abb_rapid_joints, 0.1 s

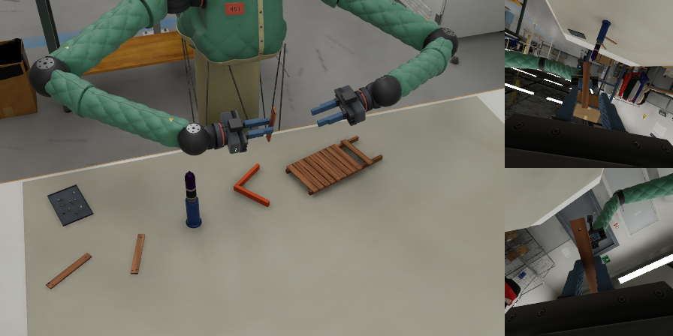R joints 78 57 -85 106 -5 41 103, 754 -121 312, 0 100 -1, -95 0 31, 20. L joints 64 47 -63 108 131 -43 -48, 750 34 307, -1 -97 -23, 99 2 -14, 36. Torso joints 629. Base. Camera 1988 -552 1357, -70 22 -68, 29 96 1
T_ROB_R: MoveAbsJ [77.8,57.3,-84.9,106.0,-4.9,41.4,103.2], vmax, fine, tool0;
T_ROB_R: g_MoveTo 19.7;
T_ROB_L: MoveAbsJ [64.5,47.3,-63.0,107.7,131.2,-43.3,-48.0], vmax, fine, tool0;
T_ROB_L: g_MoveTo 36.1;
Set_torso [629.4];
Set_base [0.0,0.0,0.0];

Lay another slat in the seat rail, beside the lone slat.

T_ROB_R: MoveAbsJ [72.4,53.0,-79.0,104.3,3.6,40.5,99.4], vmax, fine, tool0;
T_ROB_R: g_MoveTo 14.8;
T_ROB_L: MoveAbsJ [67.9,45.1,-67.2,107.0,132.9,-39.6,-36.2], vmax, fine, tool0;
Set_torso [628.4];
Set_base [0.0,-0.1,0.0];
